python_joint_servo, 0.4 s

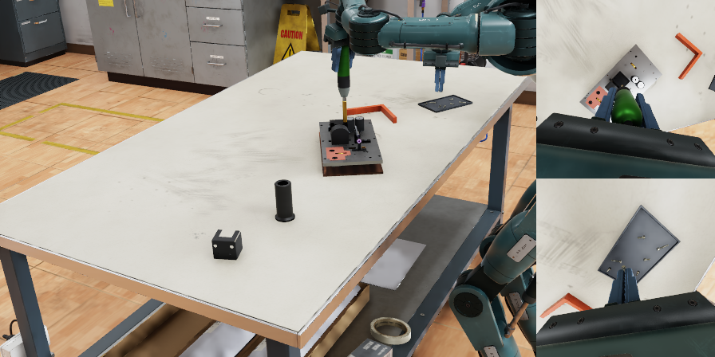R joints 92 66 -121 84 -80 59 86, 449 -432 59, 1 9 -100, -96 -29 -3, 2. L joints 89 17 -83 78 -100 84 -146, 563 27 250, 22 -12 -97, -45 -89 1, 34. Torso joints 405. Base. Camera -280 1661 776, 51 -75 -42, -84 -53 -7
right.servo_j([1.599, 1.154, -2.120, 1.465, -1.398, 1.025, 1.510])
right.gripper.move(0.002)
left.servo_j([1.556, 0.301, -1.446, 1.357, -1.749, 1.467, -2.551])
left.gripper.move(0.034)
torso.move(0.405)
base.move(0.000, 0.000, 0.000)

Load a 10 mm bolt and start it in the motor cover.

right.servo_j([1.522, 1.195, -1.990, 1.527, -1.189, 1.021, 0.863])
right.gripper.move(0.000)
left.servo_j([1.547, 0.303, -1.450, 1.359, -1.754, 1.457, -2.551])
left.gripper.move(0.000)
